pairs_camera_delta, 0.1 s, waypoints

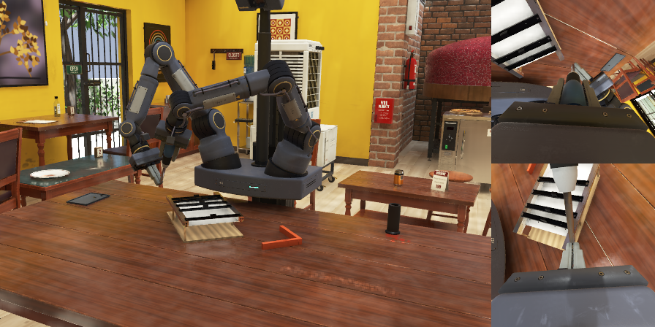R -313 64 1708, 51 83 -23, -73 28 -62, 2. L -262 -28 1608, -29 69 66, -94 -34 -6, 34. Base. Camera 535, 2 -98 -20

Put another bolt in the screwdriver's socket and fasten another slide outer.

R: position x=+0 y=-1 z=-1 rotation rx=-0.5 ry=+0.7 rz=-0.3 grip=+15 | L: position x=+0 y=+0 z=+1 rotation rx=+0.3 ry=+0.4 rz=+0.1 grip=-10 | base forward=+0 left=-1 turn_left=+0.0
